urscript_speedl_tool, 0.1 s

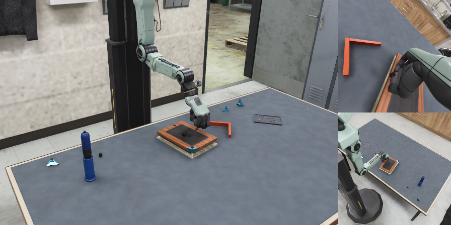R 153 781 1426, -9 99 9, 62 13 -77, 9, tips 22 35 129, 24 75 130, 8 53 78, -13 50 69. Base. Camera 836, 0 44 90, 100 -1 0

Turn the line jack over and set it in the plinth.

speedl(in_tool([0.001, -0.001, 0.014, 0.19, 0.02, 0.00]), a=5)
rq_move(241)
set_thumb([0.000, 0.000, 0.000])
set_index([0.000, 0.000, 0.000])
set_middle([0.000, 0.000, 0.000])
set_ring([0.000, 0.000, 0.000])
set_base([0.000, 0.000, 0.00])
